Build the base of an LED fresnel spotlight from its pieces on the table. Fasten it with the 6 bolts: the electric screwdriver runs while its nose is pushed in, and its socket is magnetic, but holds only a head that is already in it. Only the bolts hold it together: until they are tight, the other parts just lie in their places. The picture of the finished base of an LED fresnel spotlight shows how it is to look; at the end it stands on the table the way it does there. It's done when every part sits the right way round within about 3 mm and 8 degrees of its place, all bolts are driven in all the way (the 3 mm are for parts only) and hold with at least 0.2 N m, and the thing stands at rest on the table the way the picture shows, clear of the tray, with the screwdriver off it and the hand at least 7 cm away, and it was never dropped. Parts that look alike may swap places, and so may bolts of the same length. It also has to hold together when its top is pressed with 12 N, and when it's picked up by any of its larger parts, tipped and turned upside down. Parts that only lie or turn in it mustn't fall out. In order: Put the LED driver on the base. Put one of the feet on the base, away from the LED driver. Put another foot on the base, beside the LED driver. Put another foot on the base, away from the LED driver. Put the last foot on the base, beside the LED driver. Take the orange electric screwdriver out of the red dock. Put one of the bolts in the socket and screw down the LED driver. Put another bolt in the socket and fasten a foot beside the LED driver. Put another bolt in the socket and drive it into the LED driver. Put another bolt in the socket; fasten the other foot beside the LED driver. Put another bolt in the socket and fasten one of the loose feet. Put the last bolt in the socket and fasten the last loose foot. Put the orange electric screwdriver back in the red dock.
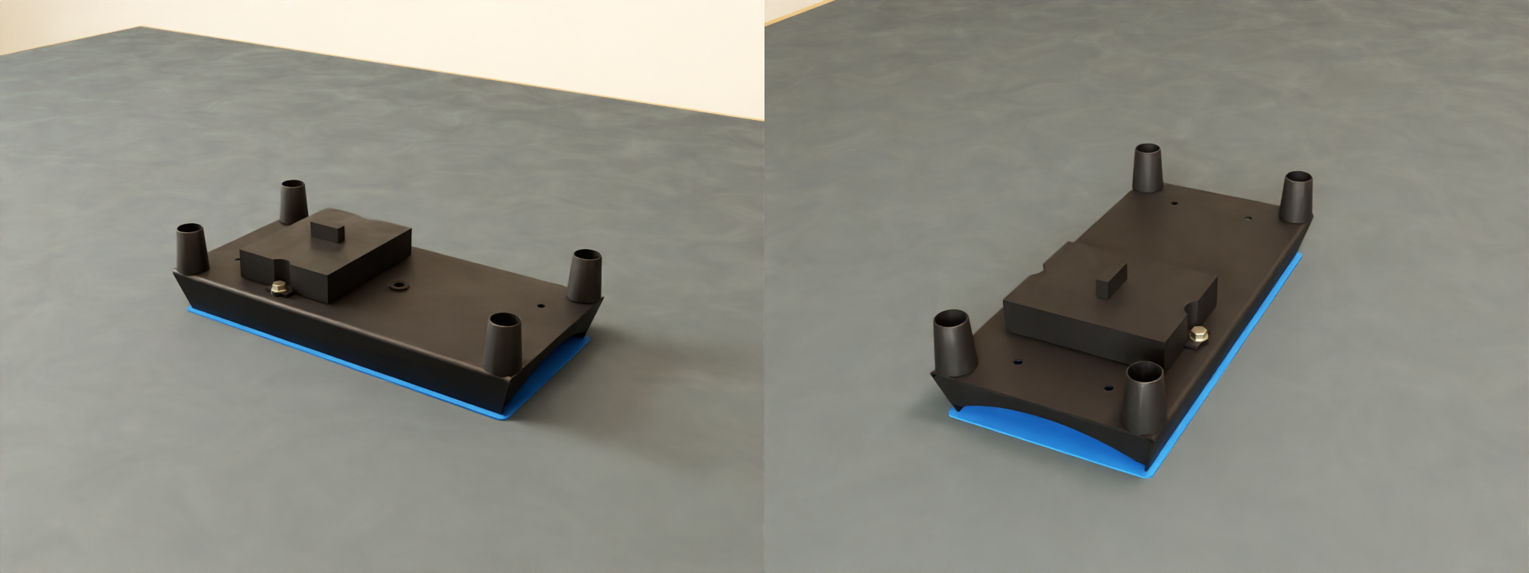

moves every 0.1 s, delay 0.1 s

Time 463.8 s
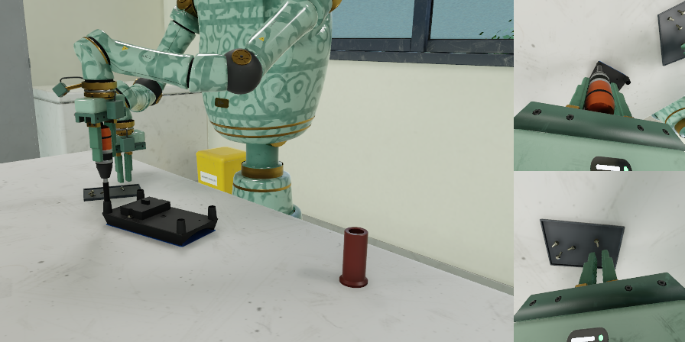C515 R414590570500600501580499560011e417537642 L421560511499600500533500594036e493514510

L500503500
L500504500
hold
L501503500
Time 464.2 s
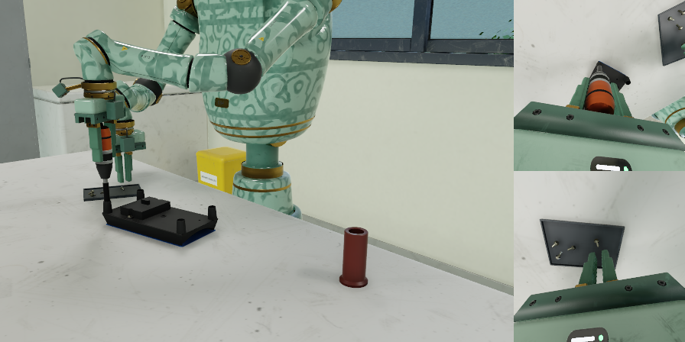C515 R414590570500600501580499560011e417537642 L421561511500600500533500594036e492514511

hold
hold
L501503500
hold
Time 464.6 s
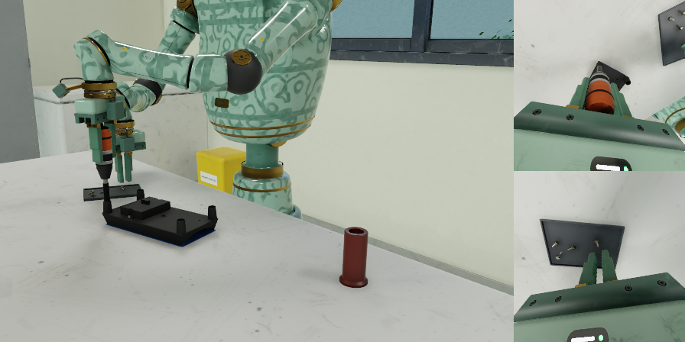C515 R414590570500600501580499560011e417537642 L421561511499600500533500594036e493514511

hold
L501503500
hold
L501503500
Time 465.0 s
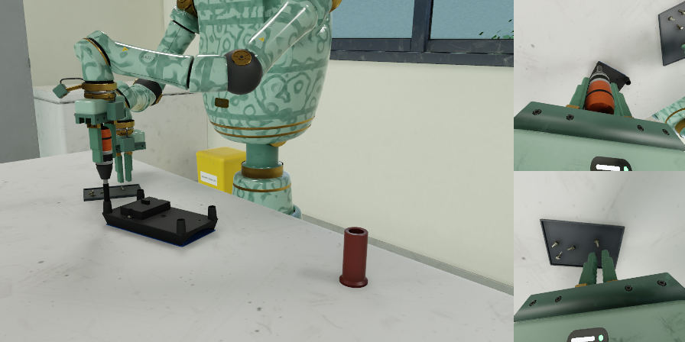C515 R414590570500600501580499560011e417537642 L421561511499600500533500594036e493515511

hold
hold
hold
hold
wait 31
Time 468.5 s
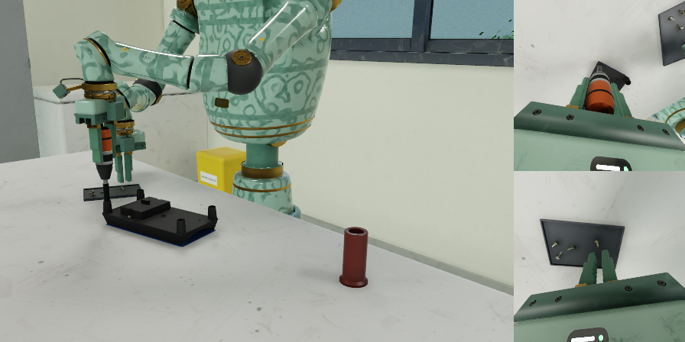C515 R414590570500600501580499560011e417537642 L421561511499600500533500594036e493515511

hold
hold
hold
hold
hold
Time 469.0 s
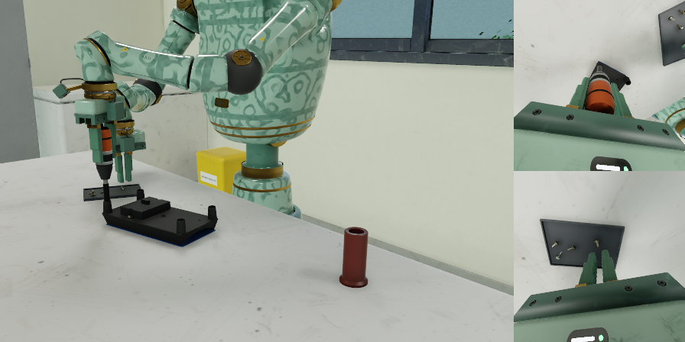C515 R414590570500600501580499560011e417537642 L421561511499600500533500594036e493515511

hold
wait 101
R500500500
R499502502 L501500500
R498504503 L501496500
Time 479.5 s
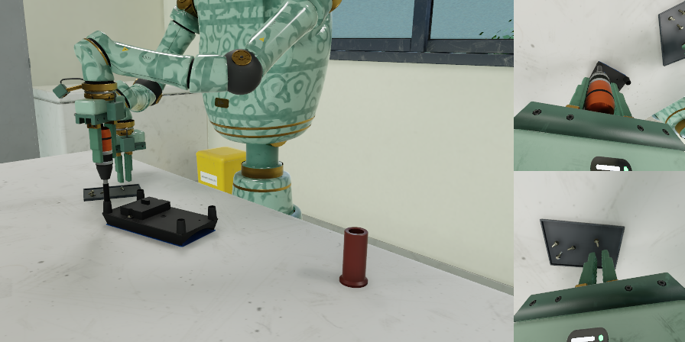C515 R414590570500600501580499560011e417537642 L421561511499600500533500594036e493515511

R497507503 L501490500
R497509503 L500485500
R499509502 L500480501
R501509501 L501482501
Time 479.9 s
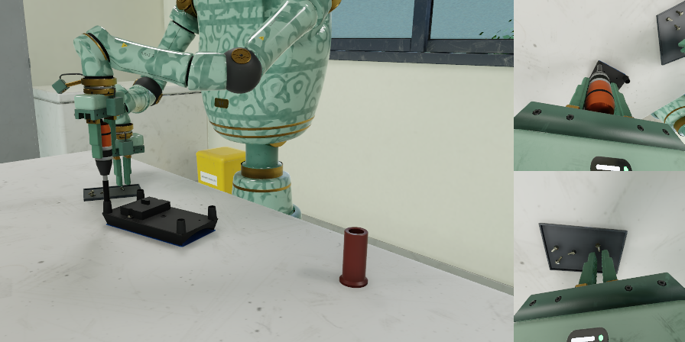C515 R413593572500600501580499560011e417537643 L421557511499600500533500594036e493513510

R501508501 L501485500
R501506501 L500490500
R501504500
R501502500
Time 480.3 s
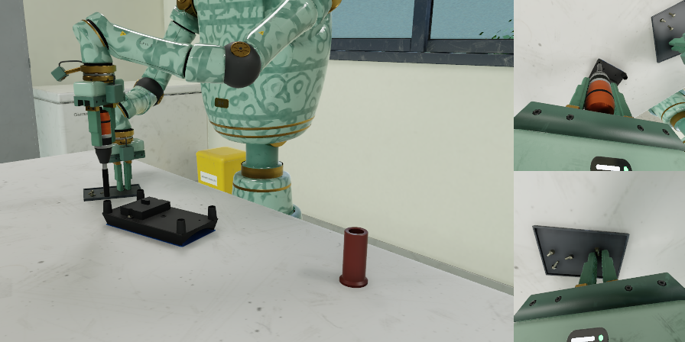C515 R413596572500600501580499560011e418538644 L421552511499600500533500594036e492511508

hold
R500501500500500500489
hold
R501501501
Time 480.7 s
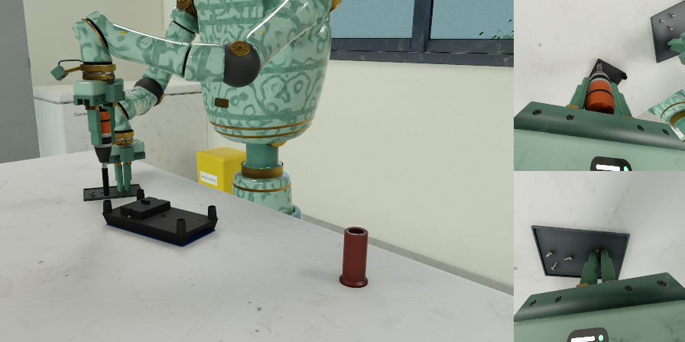C515 R413596572500600501580499560003e418538643 L421552511500600500533500594036e492510508

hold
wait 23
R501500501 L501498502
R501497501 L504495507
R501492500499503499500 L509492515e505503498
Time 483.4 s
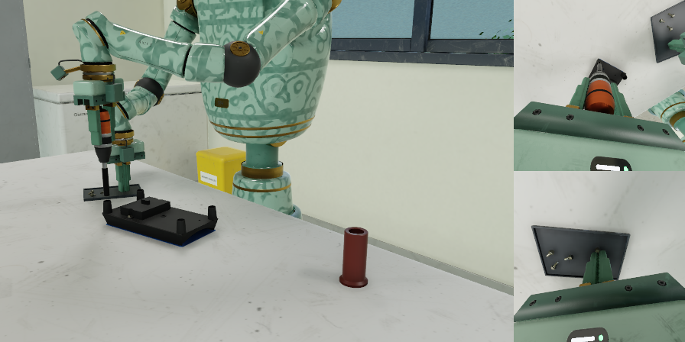C515 R413596572500600501580499560002e418538643 L421552511499600500533500595036e492510508

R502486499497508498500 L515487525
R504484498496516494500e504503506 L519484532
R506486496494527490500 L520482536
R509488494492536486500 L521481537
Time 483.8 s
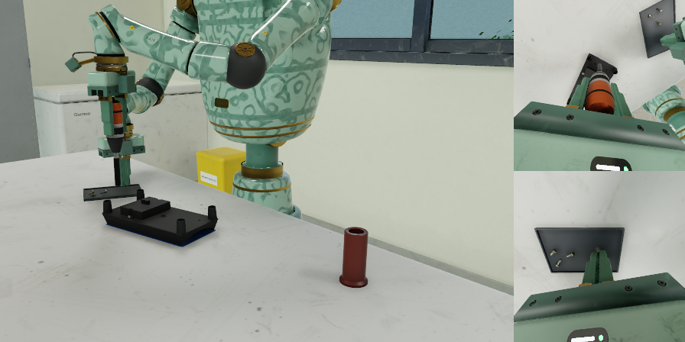C515 R414592571504600497587498550003e418538645 L426547520499600500533501594036e495511505

R512489494492540483500 L521479538
R514490493493541480500 L521480539e496482492
R515492492495540478500 L521482540501501498500
R515494491497539476500 L520488537
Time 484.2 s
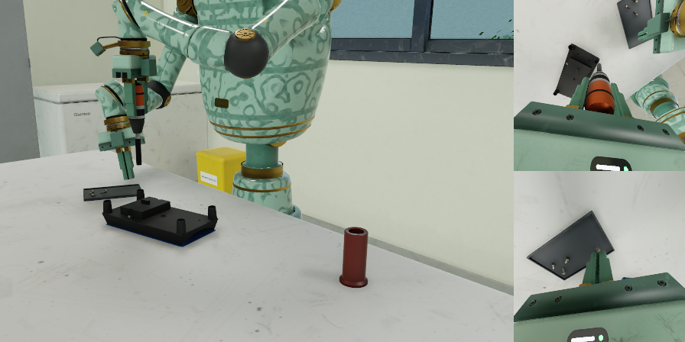C515 R418587569521595479597478496002e423541651 L435539536499600499533501594036e496505501

R516495491499538473500e521509507 L517497531500500499500e494496502
R516496491501537472500 L513505523
R516497491503535471500 L508507514
R517496491504533469500 L504506506
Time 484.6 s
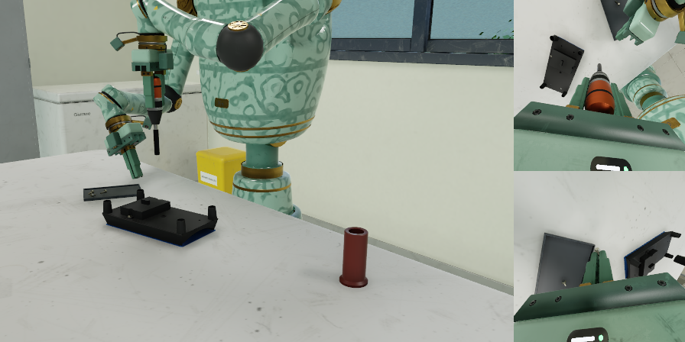C515 R425585565538583460566445448002e431544654 L442538549500600499533501594036e493502501

R516496491505532466500
R516495491507530465500e519505499
R515495491508527464500
R515495491509524462500
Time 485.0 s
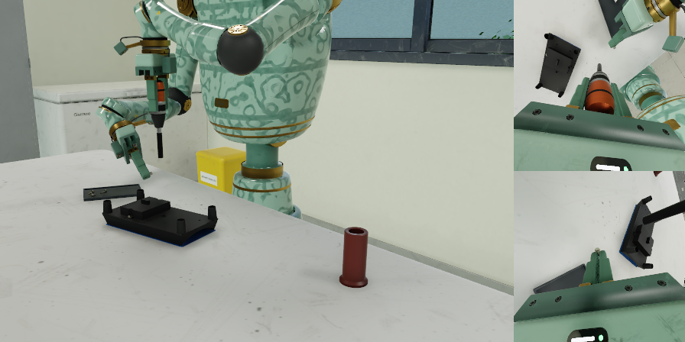C515 R432584561552565444503433426002e439546654 L443540550501600500533500594036e493504502

R514494491511522461500
R514494491512520461500e511502495
R514493490512517461500
R513492489511514464500
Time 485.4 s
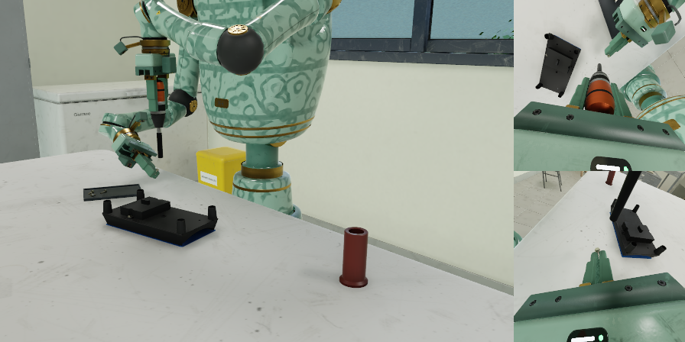C515 R438581556561541433445461426002e443547653 L443540550501600500533500594036e493504502

R512492487508510471500
R511494488505506481500
R509496490
R506497494
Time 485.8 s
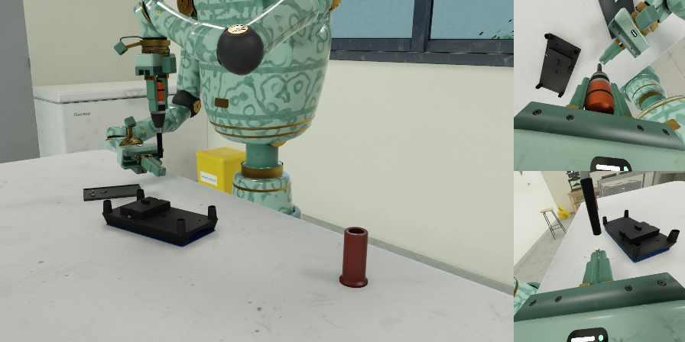C515 R443578551564522427425498434002e446548650 L443540550501600500533500594036e493504502

R503498497500500500500
hold
hold
R500500501
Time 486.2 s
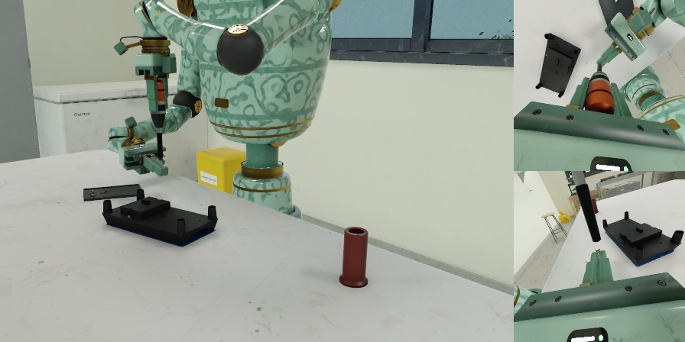C515 R444578549564522426425500434002e447548649 L443540550501600500533500594036e493504502

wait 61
R500498500
R499496500
R498494501
R497492501
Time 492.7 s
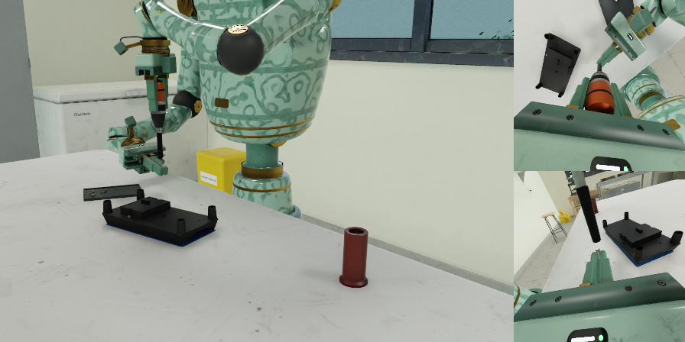C515 R444577549564522426425500434002e446548649 L443540550501600500533500594036e493504502

R497492500
R498493500e500500499
R499493500
R500495501
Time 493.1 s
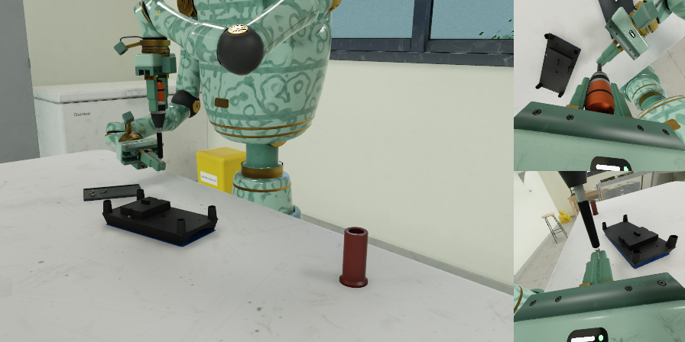C515 R443574550564522426425500434002e445548650 L443540550501600500533500594036e493504502

R500496501
R500497501
R500496500
R501496500
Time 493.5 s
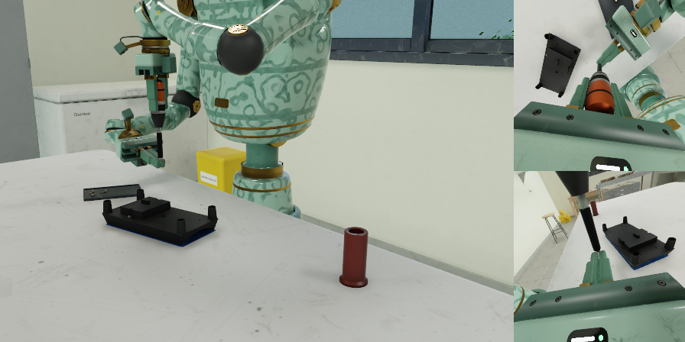C515 R443573550564522426425500434002e445548650 L443539550500600500533500594036e493504502

R501495500
R501494501
hold
R500496500
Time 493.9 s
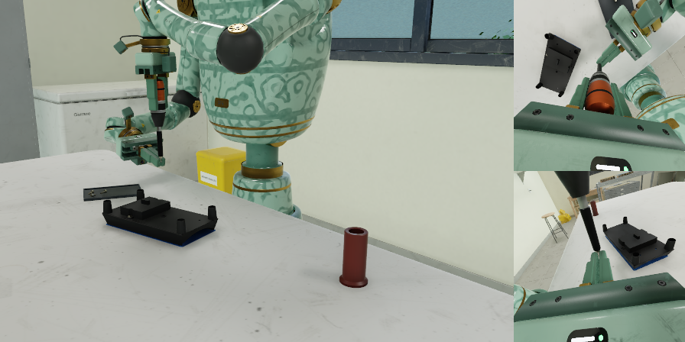C515 R443572550564523426424500434002e445548651 L443539550501600500533500594036e493503502

R500496500
R500496500
R500497500499500499500
R500497500498500498500
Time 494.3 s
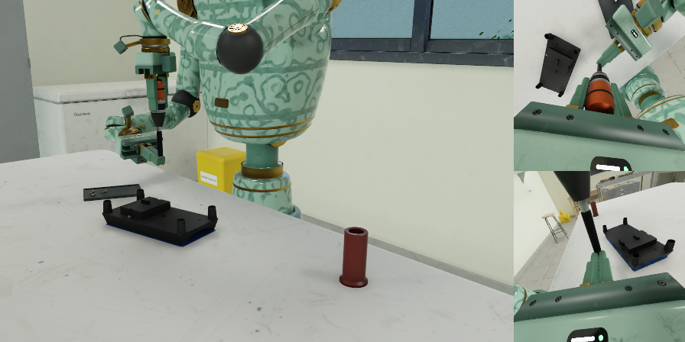C515 R443571550564522426424500435002e445548651 L443539550501600500533500594036e493503502

R501497500496500497500
R501497499495500496500 L501502500
R501497499494500495500
R501497499494500495500
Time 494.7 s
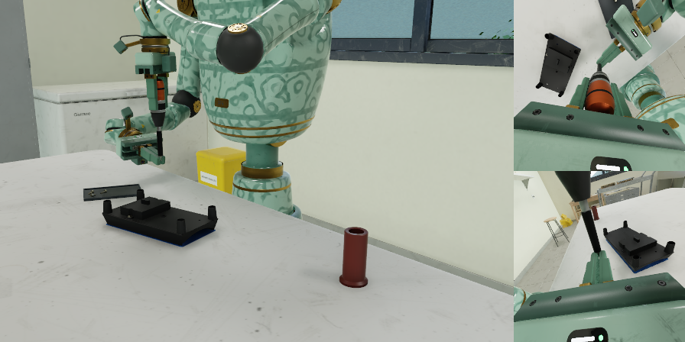C515 R443571550564517425424500435002e446548650 L443539550501600500533500594036e493503502

R501497500495500495500
R501498500495500496500
hold
R501499500499499499500
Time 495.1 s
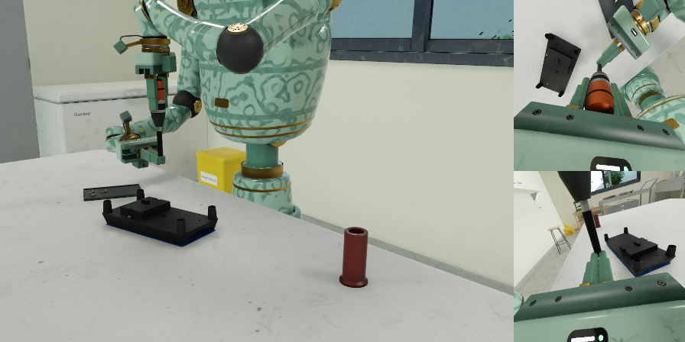C515 R443570549565507424424500435003e447548648 L443539550501600500533500594036e493503502

hold
hold
hold
hold
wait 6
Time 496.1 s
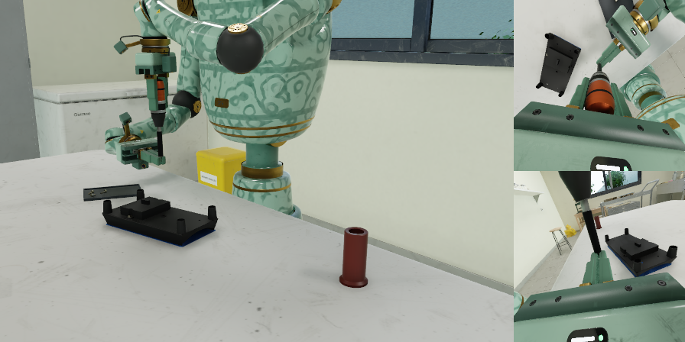C515 R443571549566507425425501434002e446548648 L443539550501600500533500594036e493503502

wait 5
R500499500499500500515
R500499500499500500512
hold
hold
hold
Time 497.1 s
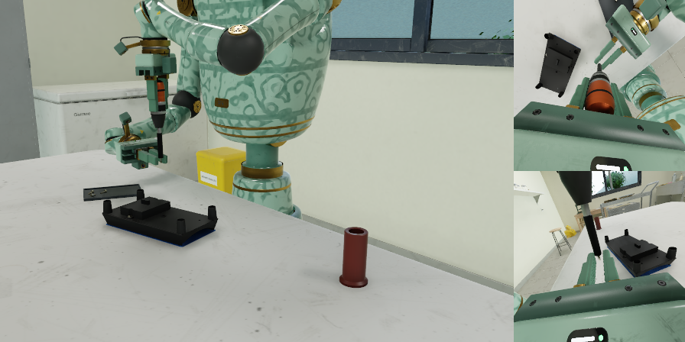C515 R443570549566506425425500434014e446548648 L443540550501600500533500594036e494504502

hold
R501500501
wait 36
R500500501 L500498500
R498501503 L501494499
R495502506500500501500 L502490494
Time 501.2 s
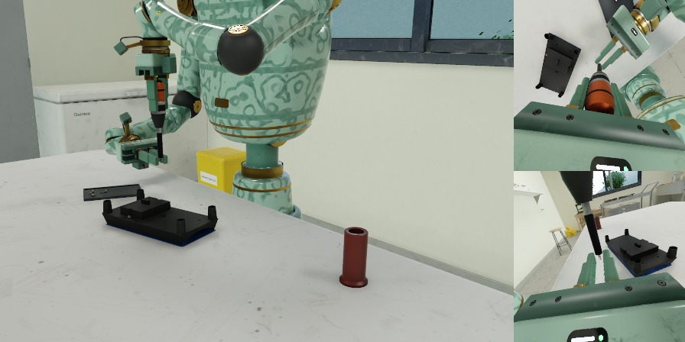C515 R443570550566506425425500434014e446548648 L443540550501600500533500594036e493504502

R491504510500500504500 L503488485
R487506512500499510503 L503490475
R482508514500496522500e490499509 L504497465e521503488
R478509514500493532495 L505507460
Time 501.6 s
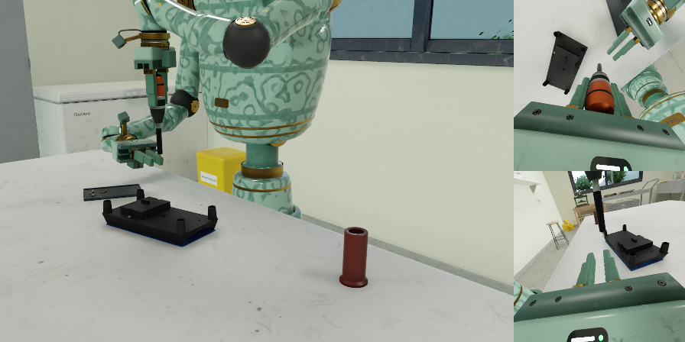C515 R438573554565513426426492433017e444547651 L444536542500600500533500594036e496500498

R475509511500490539500 L505518461
R472508508501487543500 L503524464
R470506507502483543500e474493497 L502527472
R469505507503480541500 L501525480
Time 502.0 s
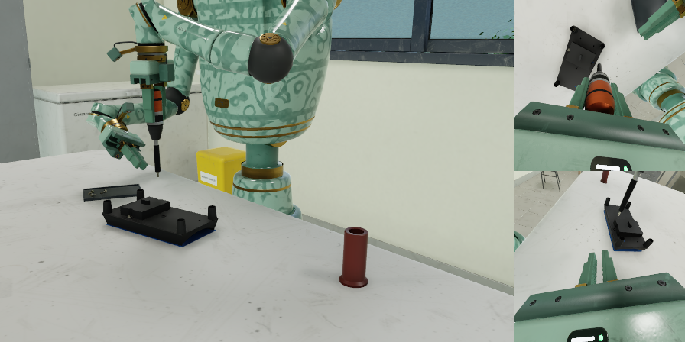C515 R427576558558551436454456423011e436546654 L446544526501600500533500594036e507507496

R469504506505477539500 L501518489
R469505505507475537503 L501510496
R468506504509472535500
R468508505511469533496e476486475 L500500500
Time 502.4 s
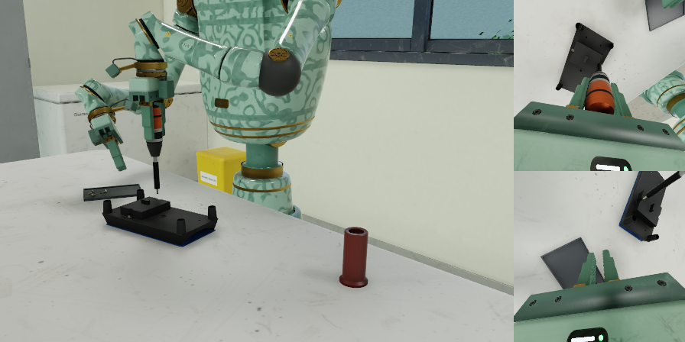C515 R414579561537584460512453413014e424541650 L446551522501600500533500594036e511514498

R470510504514468530500
R473513503515469526500
R479517503514473521500
R486518503512479515500
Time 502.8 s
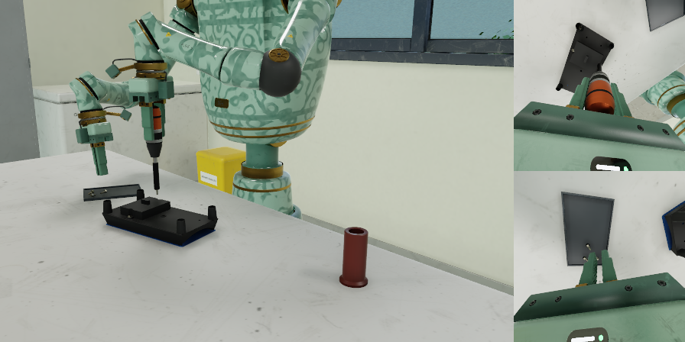C515 R401584562511599490564486425010e415536639 L446551522501600500533500594036e511514498

R494515502507488508500
R499509501503495504500
R501504501
hold
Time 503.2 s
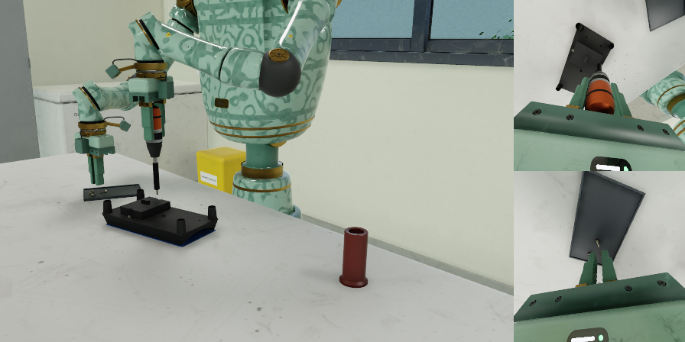C515 R398589563500600501576500435010e414534633 L446551522501600500533500594036e511514498

R501500500500500500500
hold
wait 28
L501499501
L501500500
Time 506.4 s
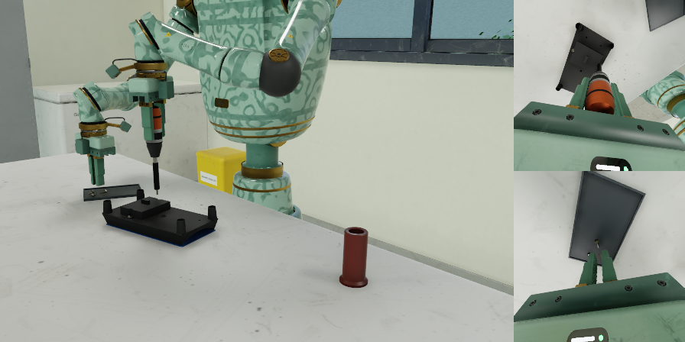C515 R399590563500600501576500435010e414534633 L446551522501600500533500594036e511514498

L502501500
L503502499501500500500
L504502500e505507503
L503503500
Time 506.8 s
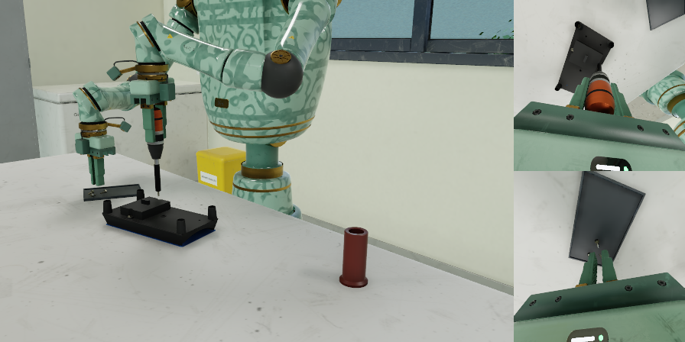C515 R399590563500600501576500435010e414534633 L447552521501600501533499594036e512515498

L502503500
L502504500
L502504500
L501504500
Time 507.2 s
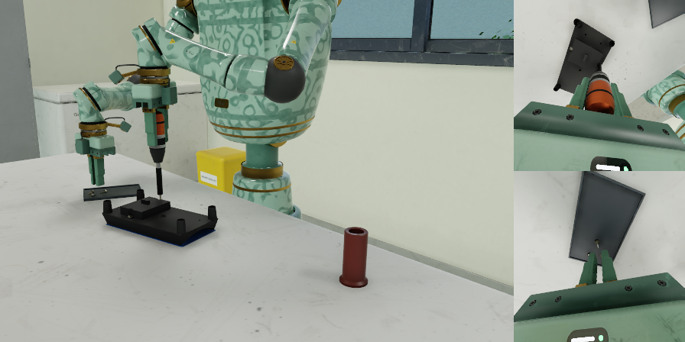C515 R399590563500600501576500435010e414534633 L448555521501600501533499594036e514517500

L501504500
L501503500
L501502500
L500502500
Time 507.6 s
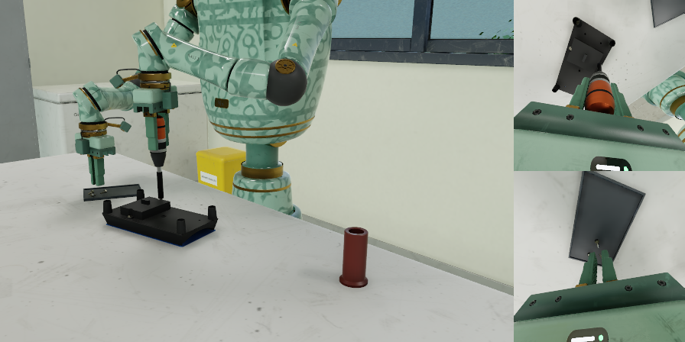C515 R399590563500600501576500435010e414534633 L448557521501600501533499594036e515519501

hold
L500501501
hold
hold
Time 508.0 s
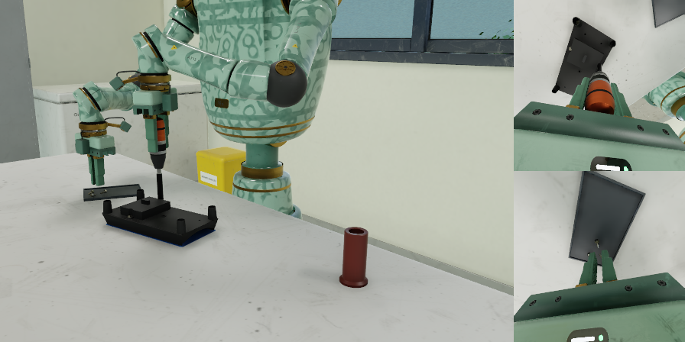C515 R399590563500600501576500435010e414534633 L448558521501600501533499594036e515520501

hold
L501500500
hold
hold
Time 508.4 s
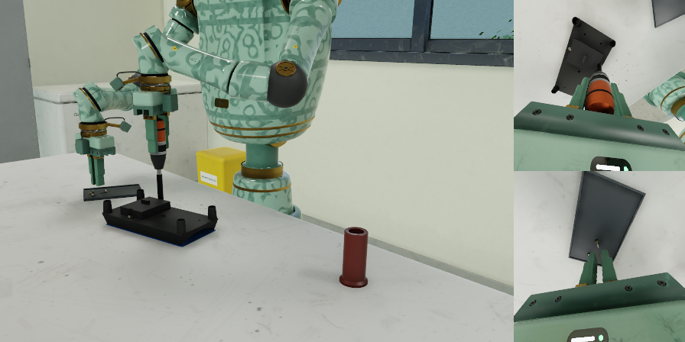C515 R399590563500600501576500435010e414534633 L448558521500600501533499594036e515520502

L501499500
hold
hold
hold
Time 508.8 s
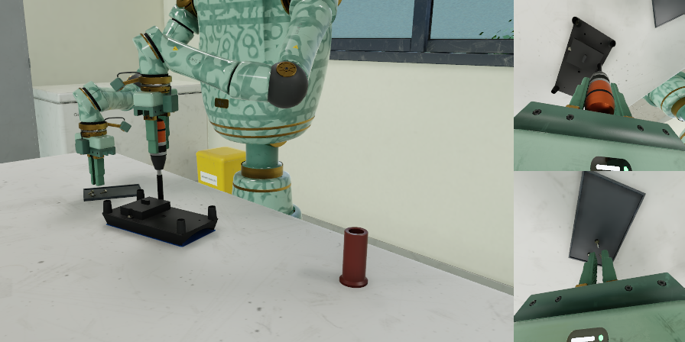C515 R399590563500600501576500435010e414534633 L448558521500600501533499594036e515520502

hold
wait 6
L500499501
L500500501
hold
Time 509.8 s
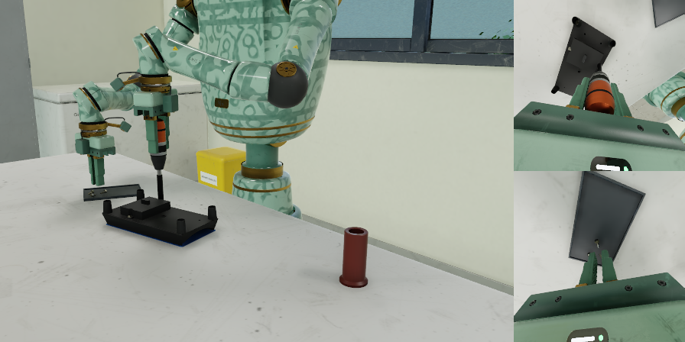C515 R399590563500600501576500435010e414534633 L448558521500600501533499594036e515520502

L501500501
L501501501
L500502500
L500502500
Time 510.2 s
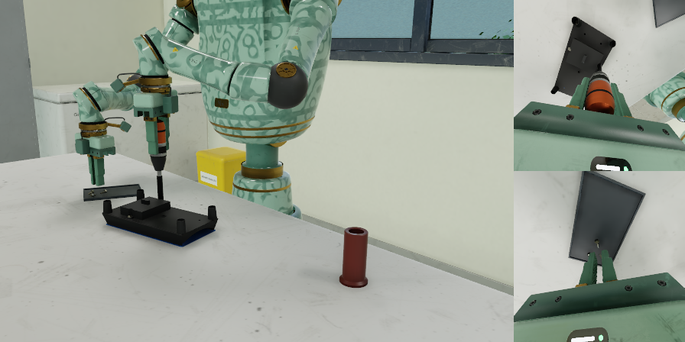C515 R399590563500600501576500435010e414534633 L448559521500600500533500594036e515521502

hold
L501502501
L500503501
L500504500
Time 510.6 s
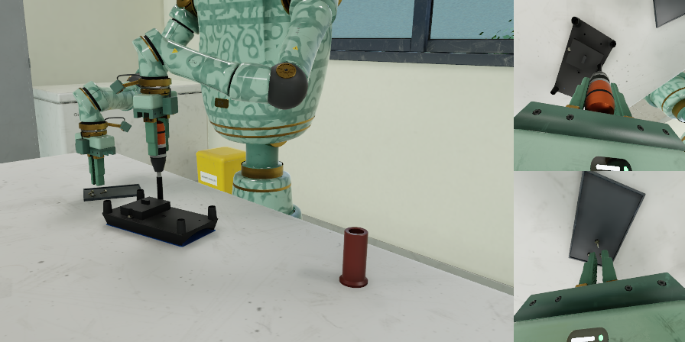C515 R399589563500600501576500435010e414534633 L448560521500600500533499594036e515521502

hold
L501503500
hold
L501503500
